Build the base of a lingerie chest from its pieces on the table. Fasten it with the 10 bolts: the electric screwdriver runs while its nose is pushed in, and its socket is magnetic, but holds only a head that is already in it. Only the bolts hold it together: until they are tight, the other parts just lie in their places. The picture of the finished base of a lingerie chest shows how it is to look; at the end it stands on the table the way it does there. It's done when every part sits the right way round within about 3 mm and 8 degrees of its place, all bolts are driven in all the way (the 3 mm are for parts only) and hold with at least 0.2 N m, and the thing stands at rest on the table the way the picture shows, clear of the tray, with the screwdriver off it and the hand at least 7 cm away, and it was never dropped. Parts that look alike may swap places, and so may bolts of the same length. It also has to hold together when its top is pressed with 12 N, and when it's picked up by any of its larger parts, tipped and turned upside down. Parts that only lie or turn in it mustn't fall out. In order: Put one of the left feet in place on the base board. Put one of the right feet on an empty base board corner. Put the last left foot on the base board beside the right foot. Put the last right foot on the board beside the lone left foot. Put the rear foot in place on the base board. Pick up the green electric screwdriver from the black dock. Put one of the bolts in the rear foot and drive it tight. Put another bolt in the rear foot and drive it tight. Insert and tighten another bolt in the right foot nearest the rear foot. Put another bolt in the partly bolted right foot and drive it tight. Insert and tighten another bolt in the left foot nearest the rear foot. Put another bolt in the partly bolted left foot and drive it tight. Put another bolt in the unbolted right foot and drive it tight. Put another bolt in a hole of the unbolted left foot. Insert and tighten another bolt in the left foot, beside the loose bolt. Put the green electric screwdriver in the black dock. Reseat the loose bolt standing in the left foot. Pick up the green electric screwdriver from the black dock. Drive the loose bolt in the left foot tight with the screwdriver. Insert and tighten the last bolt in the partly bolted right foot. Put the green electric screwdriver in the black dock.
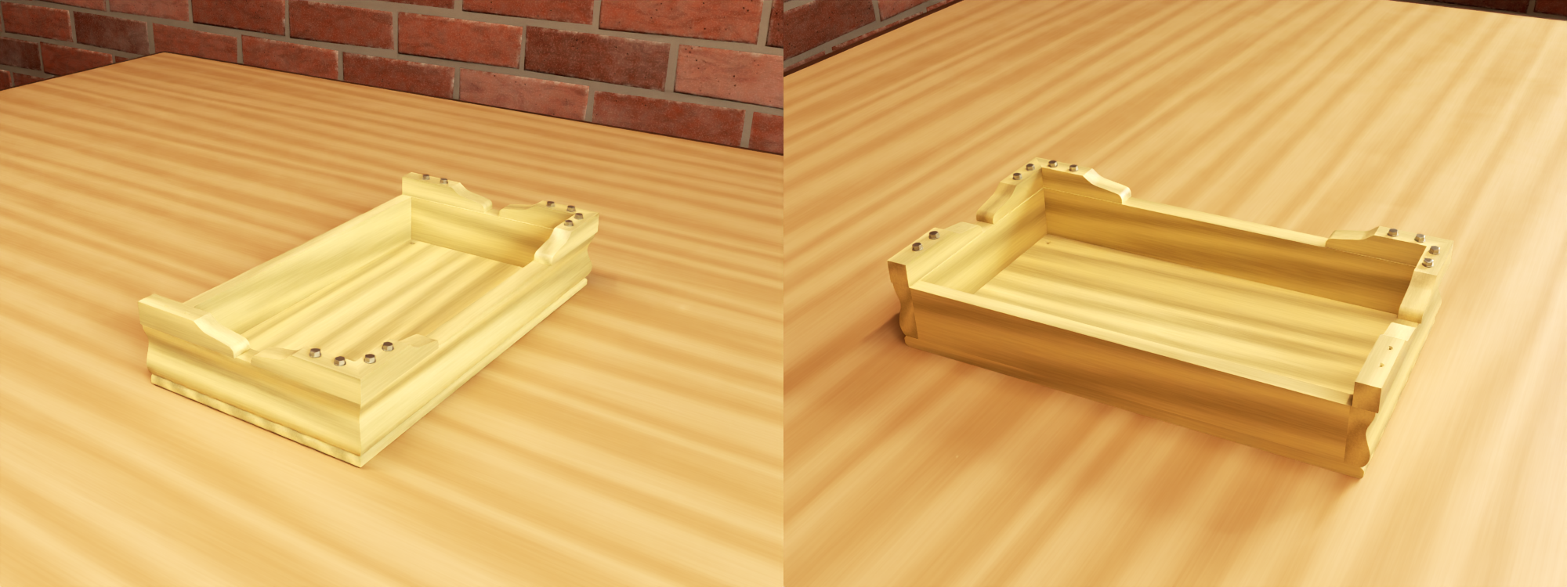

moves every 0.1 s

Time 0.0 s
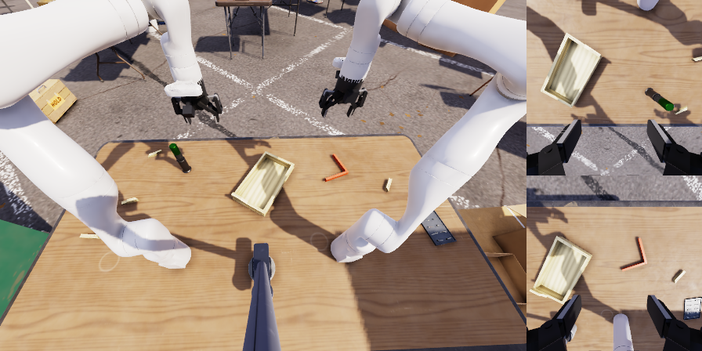C557 R566616386500600500600500503085e618543327 L448611372500600500400500497085e408529305

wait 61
R502501500
R505503499
R511507498
R515511497500501500460
R522515496500502500460
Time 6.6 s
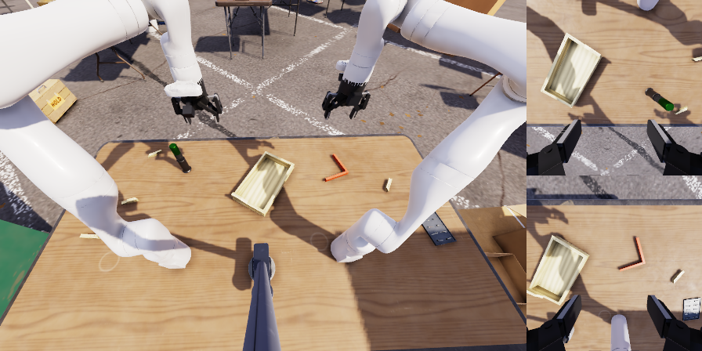C557 R570618385500600500600500503084e621543325 L448611372500600500400500497085e408529304

R528518495500504500460
R535522494500506500473
R539525492500507500500
R542527491500507500500
R543527491500507500500
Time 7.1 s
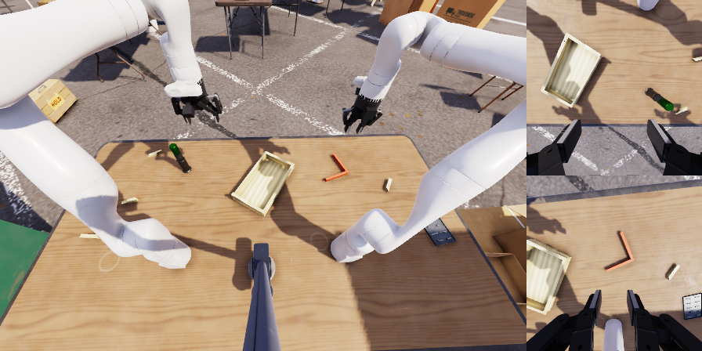C557 R589631382500600500600500493036e631545316 L448611372500600500400500497085e408529304

R543527491500508500500
R543528491500508500500
R543528491500508500500
R543528491500508500500
R542528492500508500500
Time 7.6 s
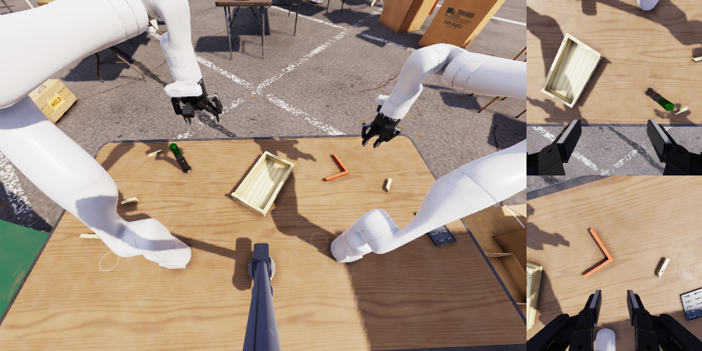C557 R609644377500600500598500480036e643550307 L448611372500600500400500497085e408529304

R543528492500508500500
R543528491501508500500
R543528491501508499500
R542528492500508499500
R542528492500507500500e520519490
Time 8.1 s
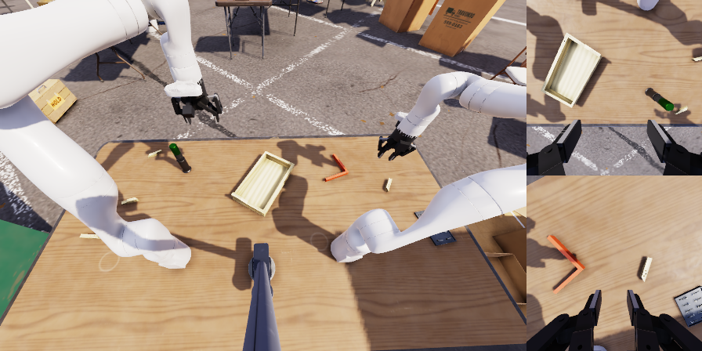C557 R634660372500600500593500464036e653557300 L448611372500600500400500497085e408529304

R542528492500507500500
R541529491500508499500
R537527493501507499500
R532525493501505500500
R524521495
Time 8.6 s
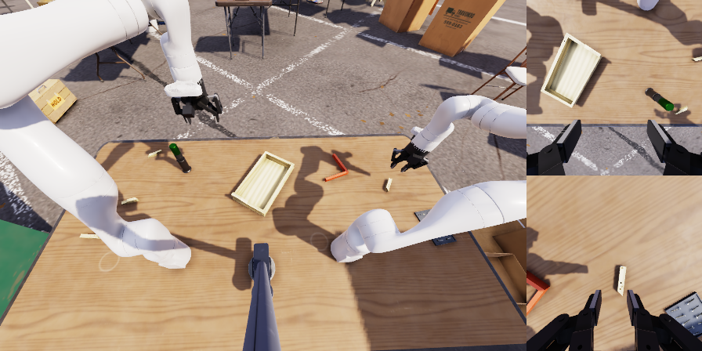C557 R654675368499600500588501453036e662567295 L448611372500600500400500497085e408529304

R516518497500501499500
R509513499
R504509500
R501506501
hold
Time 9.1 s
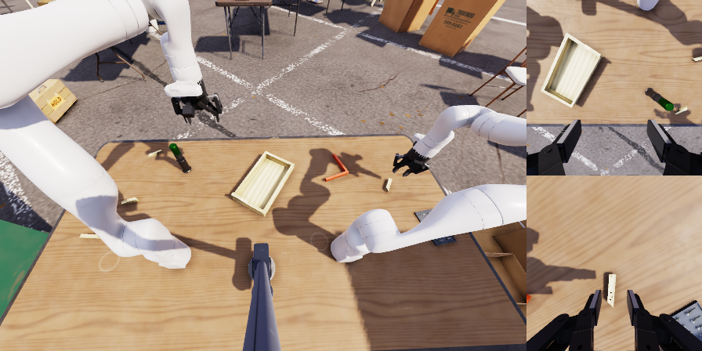C557 R659682367500600500588500453036e665571295 L448611372500600500400500497085e408529304

R499501500
hold
R500500500
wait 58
R500501499
R499502498e502503498
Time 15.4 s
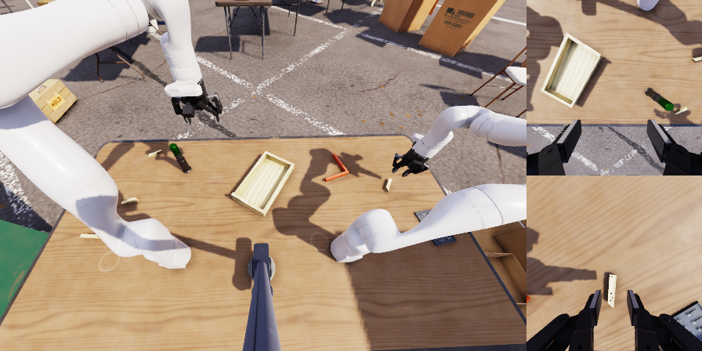C557 R658682367500600500588500453036e665571295 L448611372500600500400500497085e408529304

R497504495
R494507492502501498500
R492511489505503497500
R490515486506504496500
R489518484507504495500
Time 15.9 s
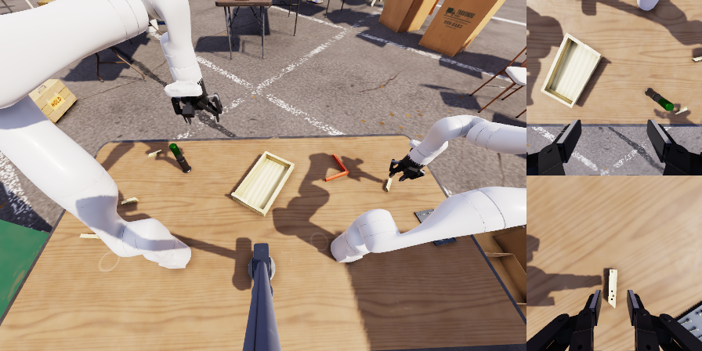C557 R656686364503600504587499450036e664569291 L448611372500600500400500497085e408529304

R489517486507503496500
R491516488506503497500
R494514491505502498500
R495512494
R498509497
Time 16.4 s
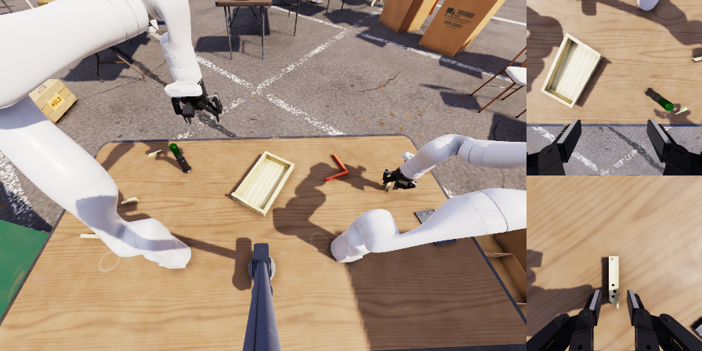C557 R651695357510598514584499446036e662567288 L448611372500600500400500497085e408529304

R498508499
R500506500
R500504500
R500502500
R500502500
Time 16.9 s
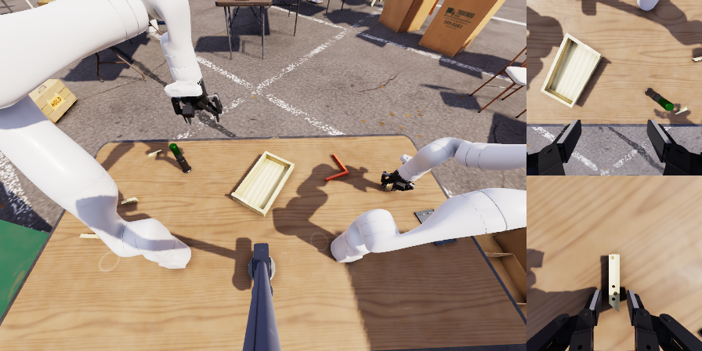C557 R651698357510598514584499446036e663568289 L448611372500600500400500497085e408529304

Re502503499
hold
R501500500
R500500500500500499464
hold
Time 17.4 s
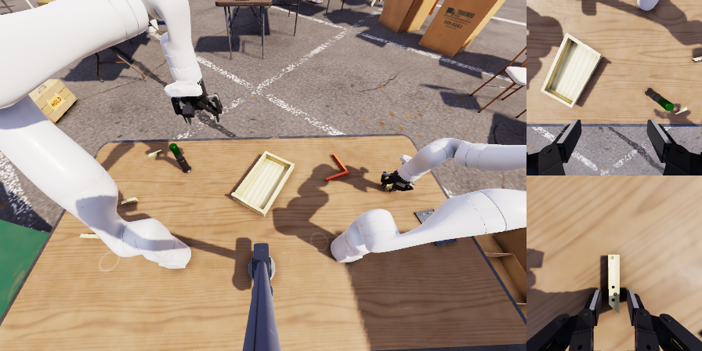C557 R651699357510598514584499446036e664569290 L448611372500600500400500497085e408529304

R500500500
hold
hold
hold
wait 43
R500498500
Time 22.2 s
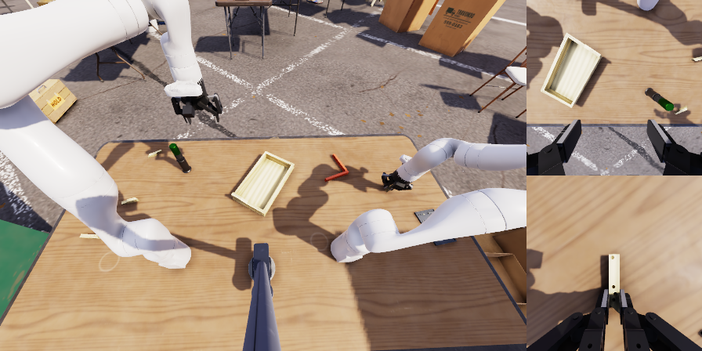C557 R651699357510598514584499446013e664569290 L448611372500600500400500497085e408529304

R500495500
R500488500
R499482500
R494476502500501502500
R486472504500502503500
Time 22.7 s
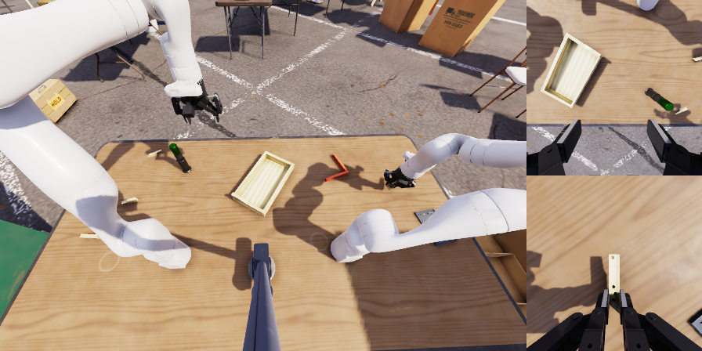C557 R650691357510598514584500446013e660564287 L448611372500600500400500497085e408529305

R476471506499504506500e490489493
R466472508499507511500
R461476510498510514500
R459479511497511516500
R457483511496512518500
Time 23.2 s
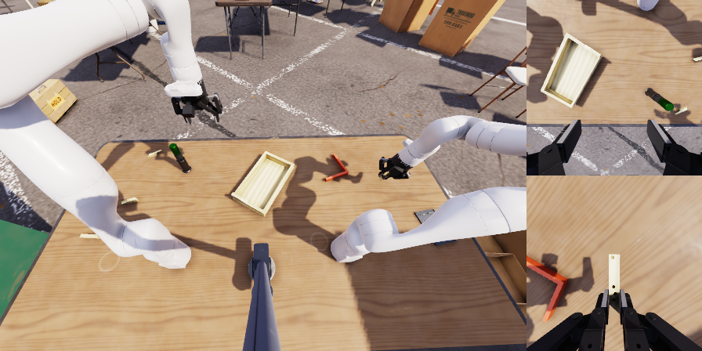C557 R633677361494599512574513434013e656560285 L448611372500600500400500497085e408529305

R457485510495512518500
R457486510495512518500 L501501501
R457485511495511518500 L504503501500499499500
R457485511493511518500 L506506502500497497500
R457484511492511517500 L508507503500494495500
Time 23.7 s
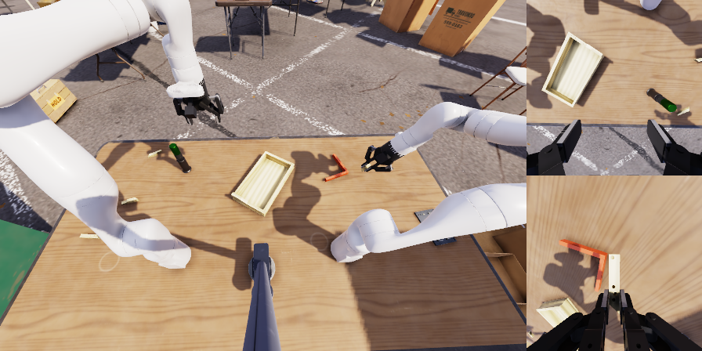C557 R611669367466594507552525419013e660564291 L450613373502600500400502495085e408529305

R457484510492511517500 L509508504499489492500
R457485509492511517500 L510509504499486489460
R458485510491511517500 L511510505498482486460
R457485510491510517500 L513510505496478483460
R457485510490509517500 L514511506494476481460
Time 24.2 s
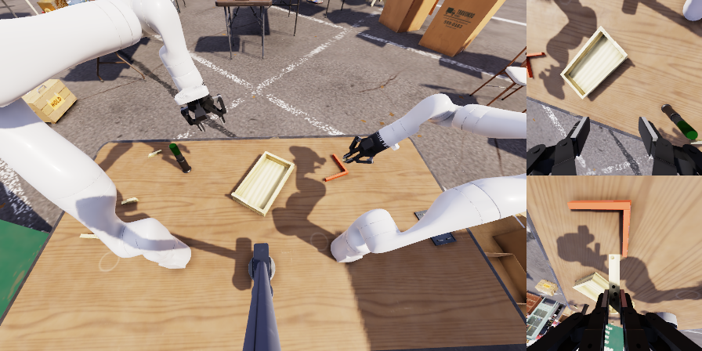C557 R591661371443582503530524408013e663570301 L455617375519598500406518472067e406529304

R458484510490509516500 L514511506492476480476
R458484510489509516500 L514511506491477480500
R458485510488508516500 L514511506489477481500
R458485510488507516500 L514512506488478481500
R459484509488507516500 L514512505486479480500
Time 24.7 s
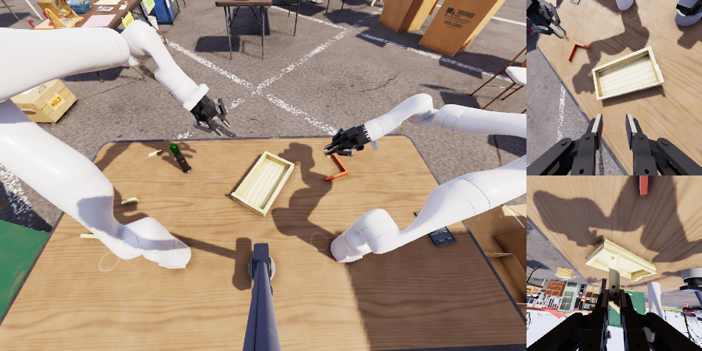C557 R566652377421561498509508401013e666578314 L463624378553584499440537429032e401531307

R459484510487507515500 L514511505485480480500
R459484510487506515500 L515511506484480480500
R459484510487505515500 L515511506482482480500
R459484510486505516500 L514510505481483480500
R459483510486505516500 L514510505480485480500
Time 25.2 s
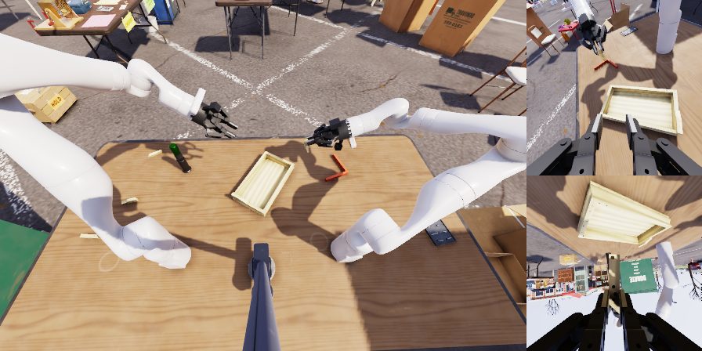C557 R547645382408540495500487401013e666590329 L470629381577563499476527407032e391537319

R460483510486504515500 L515510505479486480500
R458484510486503514500 L515510505478488481500
R456485510487502514500 L515509504477489481500
R457487508490501511500 L515509505477491481500
R460489506493501507500 L515509505476492480500
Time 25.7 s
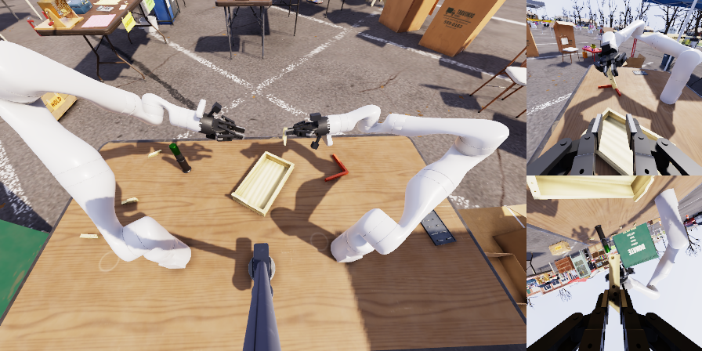C557 R522636388401512493502461408013e662607347 L479635384595531499503486401032e377552338

R466492504496501504500 L516509504478495482500
R473496501 L516508503481497485500
R481499500 L518506503488498490500
R487500499 L519506502494498495500
R493501499 L518504500498499498500
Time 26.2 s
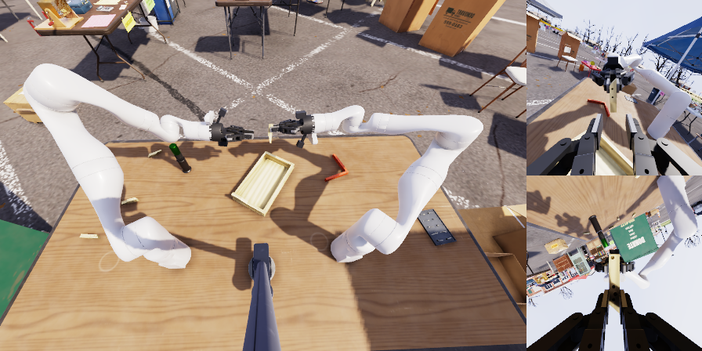C557 R509634389401508493503458409013e655610356 L488639385600508499502458409032e371570354

R496501499 L512503501
L507501500
L504500500
R500500500
hold
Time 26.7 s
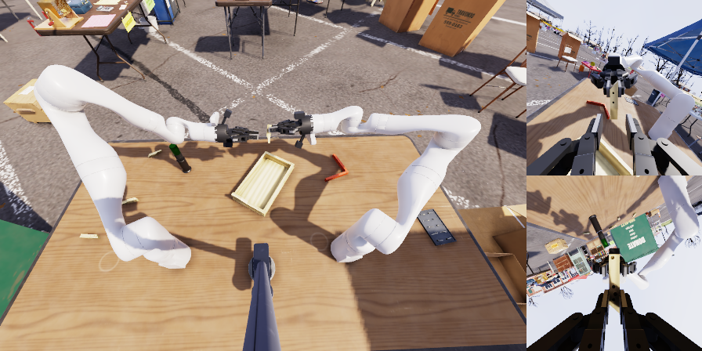C557 R508634389401508493503458409013e655611357 L492639385600508499503458409032e373571357

hold
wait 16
L501500500
L504501500
L509501500
L514501500500501500500
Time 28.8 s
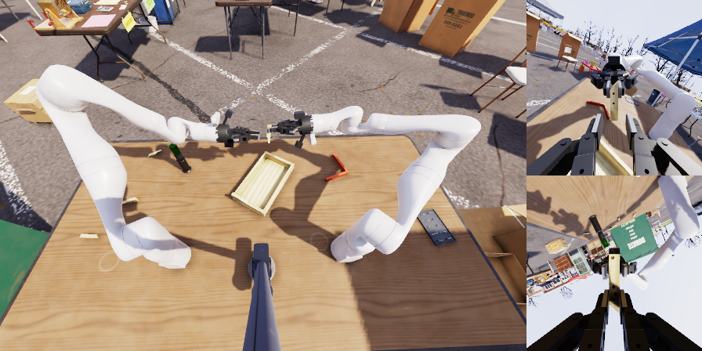C557 R508634389401508493503458409013e655611357 L493640385600508499503458409032e374572357

L516501500
L515502500
L512501500
L509501500
L507501501
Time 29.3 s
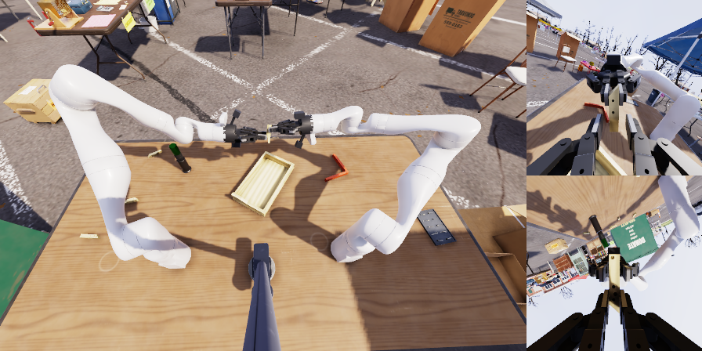C557 R508634389401508493503458409013e655611357 L500640385600508499502458409032e378573360

L505500500
L503500500
L502500500
L502500500
hold
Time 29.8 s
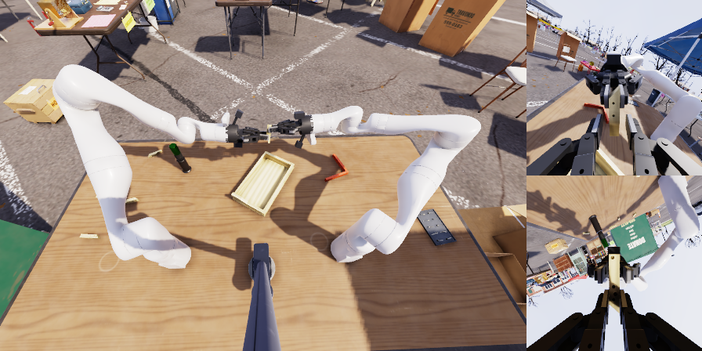C557 R508634389401508493503458409013e655611357 L502640386600508499502458409032e379573361

L501500500
L500500500501500500467
hold
L500500500
hold
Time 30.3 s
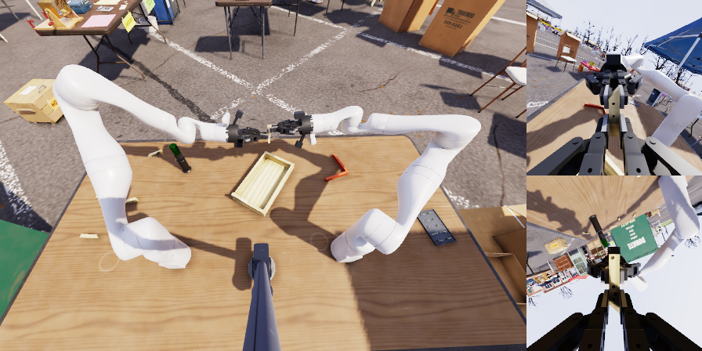C557 R508634389401508493503458409013e655611357 L502640386600508499502458409013e379573361

hold
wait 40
R500500500500500500521
hold
hold
hold
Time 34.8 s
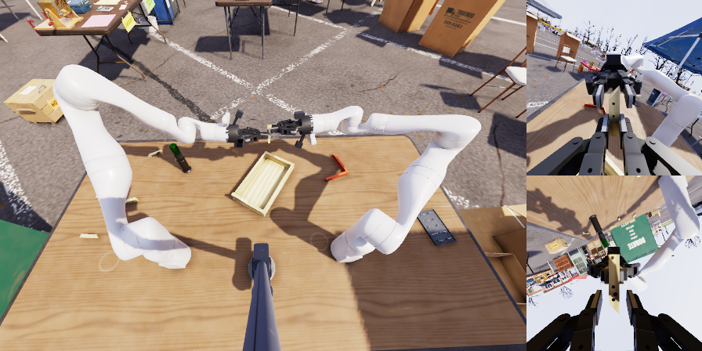C557 R508634389401508493503458409034e655611357 L503640386600508499502459409013e379573361

hold
R502500500
R505500500
R512499501
R517498502500500500505
R525499502500500498500 L497500500
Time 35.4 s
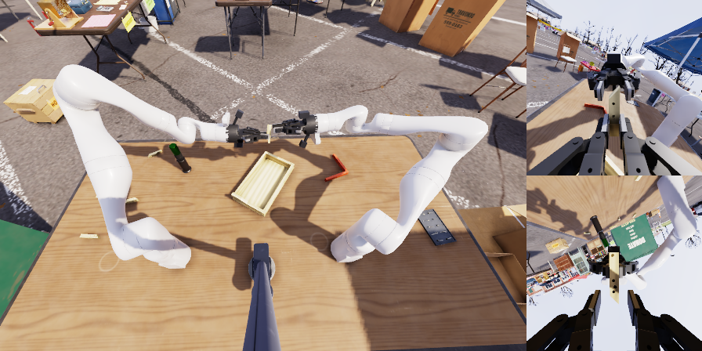C557 R514633389401508493503458409040e657610354 L502640386600508499502459409013e379573361

R530500500500500495500 L494500500
R536501499501500489497 L490502496
R538502498501499483500 L489504490501500501500
R539502497501499479500 L490508484503500505500
R540503496501500477500 L492511480506501511500
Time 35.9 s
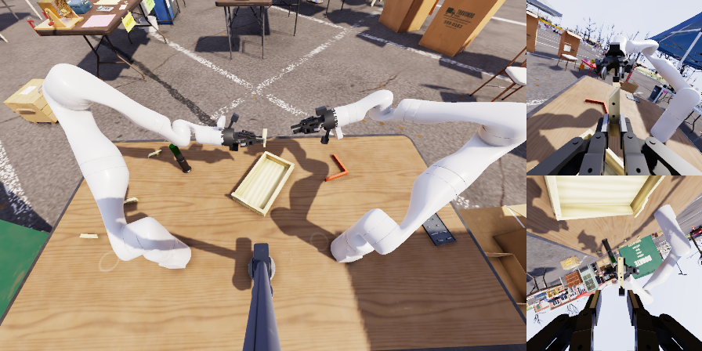C557 R533634388406534494492460409036e659586339 L498643381599512499504462408013e376572358

R540504495502500477500 L494514475510503517500
R539505494502499477500 L495517473513504521500
R538505494501499477500 L497518471514505523500
R539504494501500477500 L497518471514506524500
R540504494502500477500 L497517471514507524500
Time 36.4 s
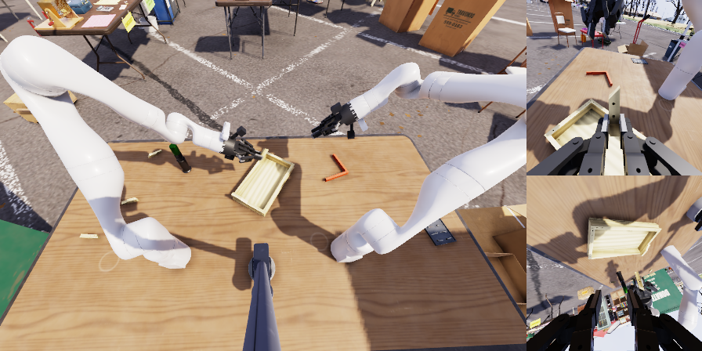C557 R554636385427568495477469408036e645558322 L495652366587549498506487401013e388550342

R540505494502499477500 L497518471513508524500
R540505494501499477500 L497518472512509524500
R539504493501499477500 L497517473511510524500
R535503494501500479500 L498514476509509521500
R530503495501500482500 L498512478507508518500
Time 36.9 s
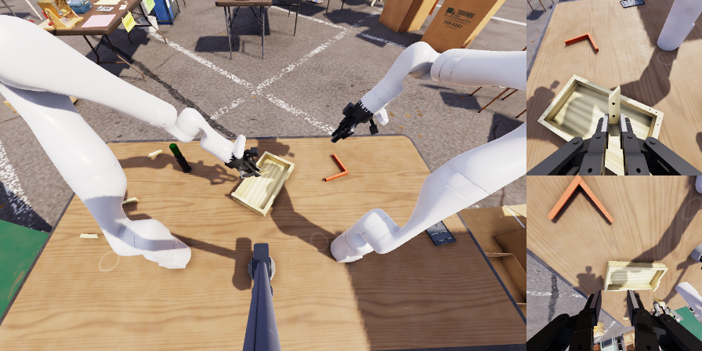C557 R574638381457590497468482407036e629542312 L494661352562579499491506401013e409535322

R527503496501500484500 L498512480506508517500
R525502496501499485500 L498511481505508516500
R524502496501499485500 L498511482505508515500
R524502496501500486500 L498511483504508515500
R523502497501500487500 L498512483504509515500
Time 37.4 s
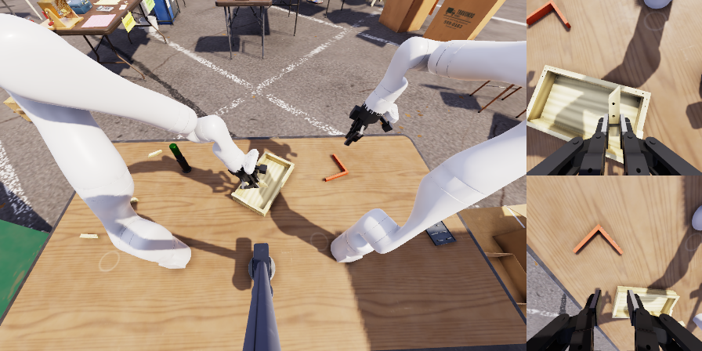C557 R587640379482598499465492407036e618536308 L493667343539592499474510404013e423531312

R522502497501500488500 L498512483504509516500
R521501497501500489500 L497513481503509516500
R521502496501500490500 L497514482503510517500
R519502497500500492500e496498496 L497516481502511517500
R518502497500500495500 L498517481501510517500
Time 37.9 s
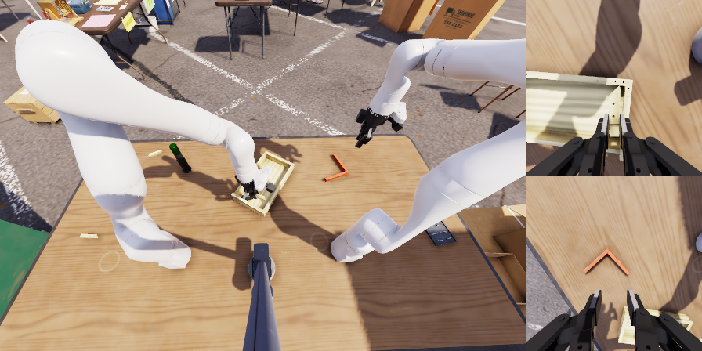C557 R598641377499600500464499407036e612534305 L491674334511599500454505411013e438533307

R515501498 L499518483501507514500
R510500498500500499500 L499519485501505509500
R505500499500500499500 L499519489500503504500
R503500500 L499516494
L499512497
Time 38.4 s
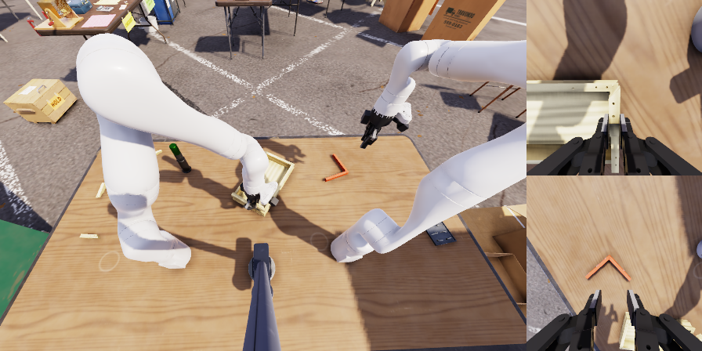C557 R602641377500600500464500407036e613534304 L491682328500600500449500414013e451537308

R500500500 L499509499500500500500
L500507500
L500505500
L500503500
L499502500
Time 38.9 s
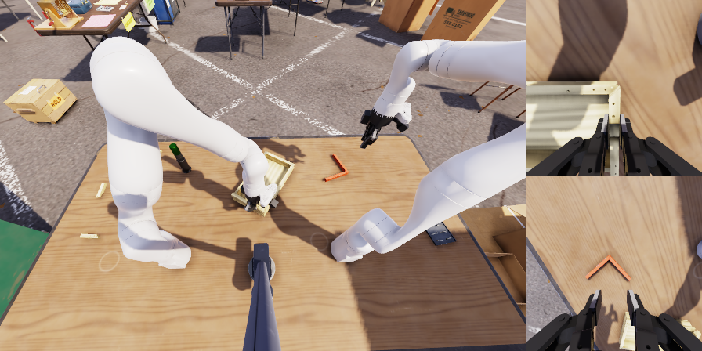C557 R601641377500600500464500407036e613534304 L491685328500600500449500414013e454538310

hold
L500501500
hold
hold
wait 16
L500501500
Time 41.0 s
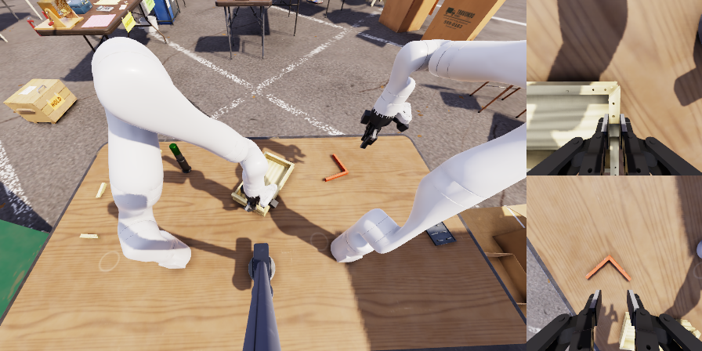C557 R601641377500600500464500407036e613534304 L491686328500600500449500414013e454538310

L500502500
hold
L500501500
hold
L499501500
hold
L500501500
